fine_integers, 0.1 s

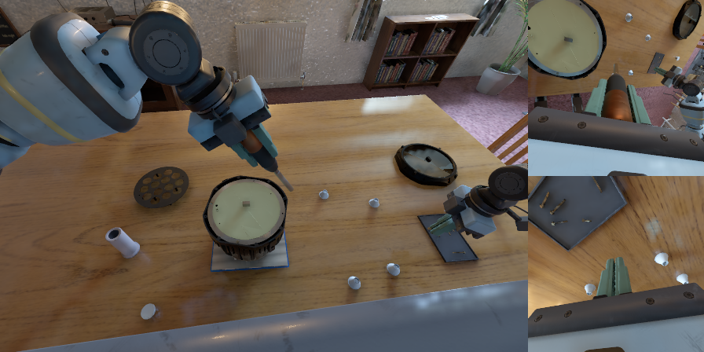R 374 -498 86, 5 19 -98, -90 43 4, 2. L 434 -41 355, 1 -49 -87, 0 -87 49, 30. Base. Camera 148 -10 627, 65 -8 -75, -12 -99 0
37383,-49825,8626,-15892,25329,2077,181,43411,-4058,35498,26257,61,96,3019,0,0,0

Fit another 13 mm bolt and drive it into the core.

38195,-44896,10904,-16257,24233,3113,0,42696,-5702,35948,25467,66,80,0,-2,0,0
